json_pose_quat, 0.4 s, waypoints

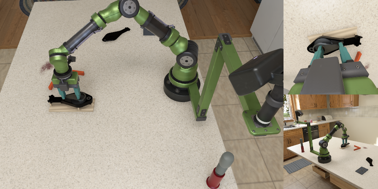R 500 63 72, 0 0 -100, 100 -8 0, 53. Camera 249 765 891, -5 -64 -77, -100 8 0
{"arm": {"position": [0.500, 0.063, 0.072], "rotation": [0.002, 0.735, 0.678, 0.000], "gripper": 0.053}}

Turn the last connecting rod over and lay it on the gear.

{"arm": {"position": [0.501, 0.062, 0.066], "rotation": [0.002, 0.738, 0.675, 0.001], "gripper": 0.043}}
